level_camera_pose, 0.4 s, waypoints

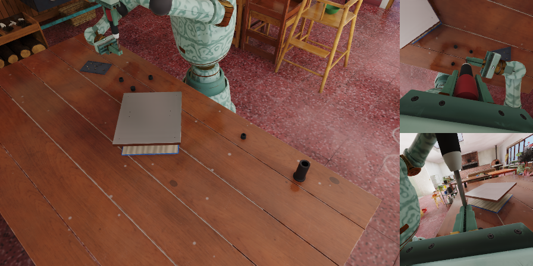R -401 796 1258, 76 4 -65, -65 0 -76, 2. L -395 631 1250, 1 100 0, -76 1 65, 38. Base. Camera 972, -1 74 67, 100 1 0
R400699565576504435435500424002 L401658563501600500424501565038 B500500500

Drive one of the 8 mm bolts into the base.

R400699565576504435435500424016 L401658563500600500424500565000
